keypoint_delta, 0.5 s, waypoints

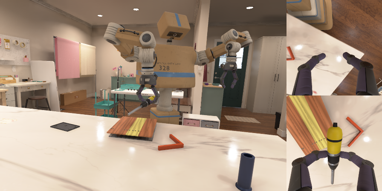R 31 175 854, 6 100 7, 81 0 -59, 25, tips 0 -22 130, 0 19 130. L 538 90 1079, -1 100 0, 96 1 28, 47, tips 0 32 146, 0 -32 147. Base. Camera 378, 1 16 99, 100 -4 0

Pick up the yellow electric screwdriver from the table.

R505491501542496507506496512t500513493i500479487 L500500498499500503499500503t500500500i500500500 B500500501
